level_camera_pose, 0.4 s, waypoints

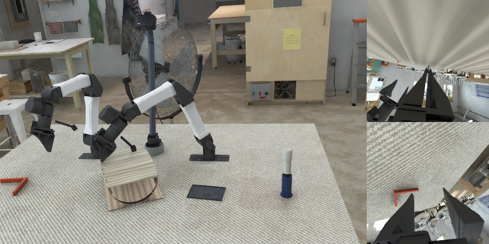R -654 665 1449, -22 85 -48, 44 -35 -83, 69. L -414 718 1417, -70 68 -23, 29 -2 -96, 6. Camera 852, -3 37 93, 100 8 0
R337666612478585452544465417069 L396679604430568477529498404006

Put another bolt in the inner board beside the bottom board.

L396679604430568477529498404000
